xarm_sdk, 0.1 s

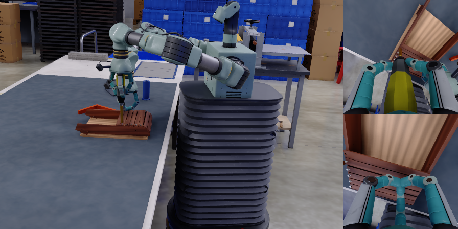R 494 85 73, 1 10 -99, -36 -93 -10, 0, tips 0 -6 132, 5 3 132, -6 3 131. L 516 221 193, 0 0 -100, 80 -59 0, 27, tips 0 20 144, 10 -19 143, -22 1 144. Base. Camera 489 1777 652, -11 -94 -33, -99 10 5
right.set_servo_cartesian([493.8, 85.5, 72.7, -174.2, 1.5, -21.0])
right.set_gripper_position(0)
right.move_thumb(0.0, -6.3, 131.7)
right.move_index(5.2, 2.8, 131.6)
right.move_middle(-6.4, 3.2, 131.3)
left.set_servo_cartesian([516.0, 220.7, 193.5, -179.9, 0.2, 53.5])
left.set_gripper_position(159)
left.move_thumb(0.0, 20.3, 144.3)
left.move_index(10.2, -19.3, 143.1)
left.move_middle(-21.7, 1.5, 143.5)
base.move(0.0, 0.0, 0.0)

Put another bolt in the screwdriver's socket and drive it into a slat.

right.set_servo_cartesian([493.8, 85.2, 72.7, -174.2, 1.5, -21.0])
right.move_thumb(0.0, 0.4, 126.8)
right.move_index(-4.7, -2.2, 123.7)
right.move_middle(3.5, -1.8, 124.3)
left.set_servo_cartesian([515.9, 220.3, 192.0, -179.9, 0.1, 53.5])
left.set_gripper_position(71)
left.move_thumb(2.0, 1.4, 134.3)
left.move_index(-9.8, 4.7, 125.1)
left.move_middle(-0.7, 3.4, 134.6)
base.move(-0.1, 0.0, 0.0)
